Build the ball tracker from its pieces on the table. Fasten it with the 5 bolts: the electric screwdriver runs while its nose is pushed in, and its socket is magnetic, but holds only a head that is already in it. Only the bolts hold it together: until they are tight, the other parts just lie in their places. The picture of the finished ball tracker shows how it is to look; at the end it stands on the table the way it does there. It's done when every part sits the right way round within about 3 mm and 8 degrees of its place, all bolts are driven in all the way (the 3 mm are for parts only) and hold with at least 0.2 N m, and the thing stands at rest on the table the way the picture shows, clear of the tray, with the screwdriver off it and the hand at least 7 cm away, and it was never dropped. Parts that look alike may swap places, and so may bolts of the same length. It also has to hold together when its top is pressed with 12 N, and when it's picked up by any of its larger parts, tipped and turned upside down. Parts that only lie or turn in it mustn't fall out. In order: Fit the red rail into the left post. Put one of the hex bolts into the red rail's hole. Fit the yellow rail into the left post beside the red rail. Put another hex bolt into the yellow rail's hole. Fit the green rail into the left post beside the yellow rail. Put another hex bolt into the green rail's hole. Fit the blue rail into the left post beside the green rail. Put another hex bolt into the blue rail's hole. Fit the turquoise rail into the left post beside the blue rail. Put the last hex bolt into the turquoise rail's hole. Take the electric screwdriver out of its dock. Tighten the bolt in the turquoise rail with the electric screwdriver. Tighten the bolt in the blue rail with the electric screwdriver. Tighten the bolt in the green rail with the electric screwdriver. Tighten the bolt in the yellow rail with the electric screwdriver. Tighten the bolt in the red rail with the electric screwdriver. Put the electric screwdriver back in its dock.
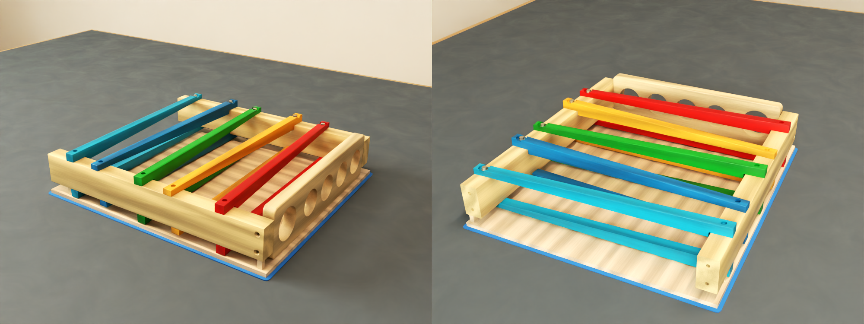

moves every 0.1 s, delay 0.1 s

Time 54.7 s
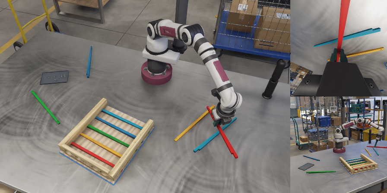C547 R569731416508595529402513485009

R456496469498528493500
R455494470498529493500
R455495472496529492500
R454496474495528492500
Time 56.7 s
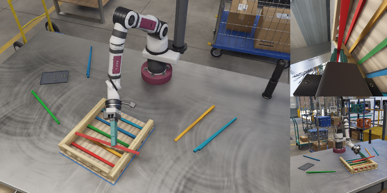C547 R460726390496547412521587546009

R481506503493510502500
R489508502495506502500
R495507501498503501500
R499505500
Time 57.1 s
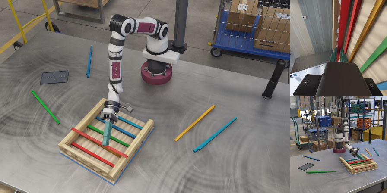C547 R453729392482540410524591535009

hold
hold
hold
hold
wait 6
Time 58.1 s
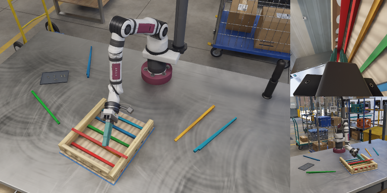C547 R453730392482539410524591535009

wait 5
R500502500
R500503499
R500504499500501500500
R500504499500501500515
R500503499501501500505
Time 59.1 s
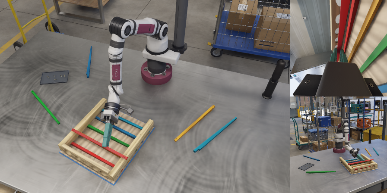C547 R453731392482539410524591535009

R500501500501500500514
R500500500505500497500
R500501500511500494510
R502501500516499490500
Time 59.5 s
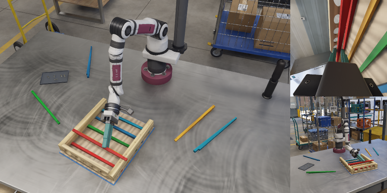C547 R453732392482543411526589538014

R502501500520499487512
R501501501521500487500
R500501501519500489500
R500501501516500491500
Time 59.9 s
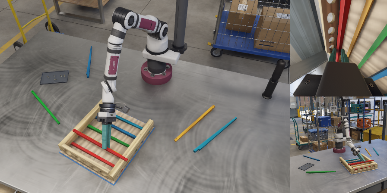C547 R453732391493567427539570560020

R500500501514501491500
R500500500515501491500
R501502501517500491500
R503503501521501493500
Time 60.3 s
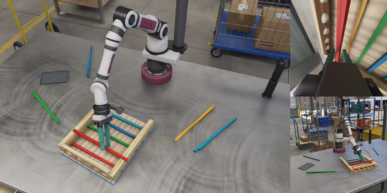C547 R453732391503583444548548573026

R505503500525502497503
R507504499527503502500
R508504497528503507500
R507502497523503508497
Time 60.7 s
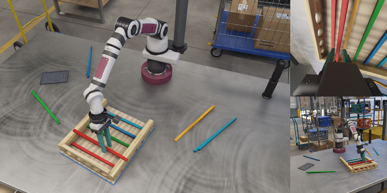C547 R455734391507597476552517584027

R505501498515503507500
R503501499508502504500
hold
hold
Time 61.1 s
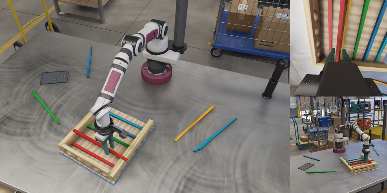C547 R457734390498600501555501584024

R501500500500499500500
hold
R500500500
hold
